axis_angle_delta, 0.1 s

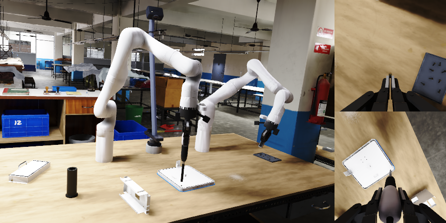R 501 -99 231, 1 0 -100, 87 -50 1, 34. L 350 551 120, -15 -25 -96, -44 88 -16, 2. Camera 1456 -725 551, -86 47 -18, 47 88 8

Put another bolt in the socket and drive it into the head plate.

right position: 0.0 0.0 0.1; gripper: 0.0
left position: 1.0 -5.2 -0.3; rotation: -0.72 0.57 0.41 11.2; gripper: 0.3
